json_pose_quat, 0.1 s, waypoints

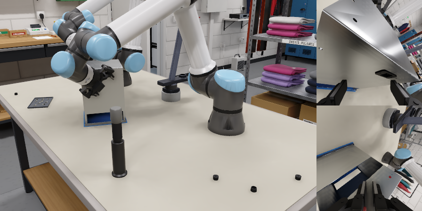R 353 -108 973, -28 76 -58, -65 29 70, 13. L 432 90 938, -73 -47 -49, -65 29 70, 85. Camera 964 1124 1275, -58 -74 -35, -79 62 0
{"right": {"position": [0.353, -0.108, 0.973], "rotation": [0.042, -0.383, 0.803, 0.455], "gripper": 0.013}, "left": {"position": [0.432, 0.090, 0.938], "rotation": [0.495, 0.589, -0.633, -0.091], "gripper": 0.085}}

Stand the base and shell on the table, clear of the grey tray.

{"right": {"position": [0.354, -0.101, 0.972], "rotation": [0.050, -0.382, 0.801, 0.459]}, "left": {"position": [0.428, 0.083, 0.939], "rotation": [0.496, 0.591, -0.630, -0.091]}}
